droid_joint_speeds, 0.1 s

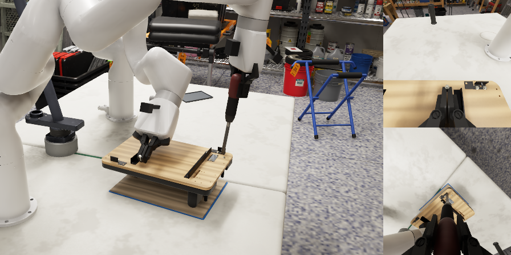R joints 10 34 37 65 -19 93 5, 548 -5 292, -9 -6 -99, 62 -78 -1, 34. L joints 101 20 -53 132 104 49 -130, 336 -136 120, -10 -78 -61, -99 13 -1, 2. Camera 670 -1010 610, -22 89 -40, 96 26 5

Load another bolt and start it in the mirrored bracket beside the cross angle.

[0.00, 0.00, 0.00, 0.00, 0.00, 0.00, 0.00, 1.00, 0.00, 0.00, 0.00, 0.00, 0.00, 0.00, 0.00, 1.00]
